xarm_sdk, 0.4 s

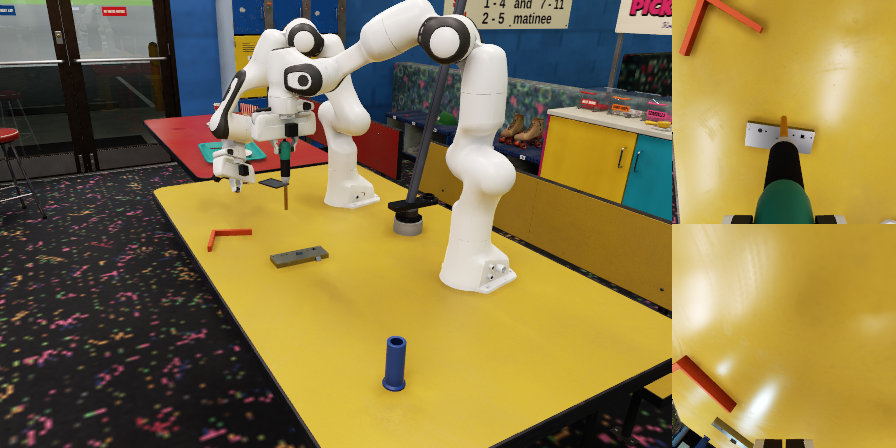R 458 -463 81, 17 54 -82, -80 -41 -43, 2. L 426 -67 324, 0 0 -100, -99 -12 0, 34. Camera 1015 1326 711, -45 -81 -39, -88 48 1
right.set_servo_cartesian([458.1, -462.7, 81.0, -152.2, 21.3, -51.8])
right.set_gripper_position(19)
left.set_servo_cartesian([425.5, -66.5, 324.0, -179.7, -0.2, -83.1])
left.set_gripper_position(364)

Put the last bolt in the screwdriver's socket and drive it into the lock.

right.set_servo_cartesian([475.6, -375.6, 84.5, -147.9, 33.0, -58.7])
right.set_gripper_position(0)
left.set_servo_cartesian([425.7, -66.4, 325.0, -179.8, -0.2, -83.1])
left.set_gripper_position(4)
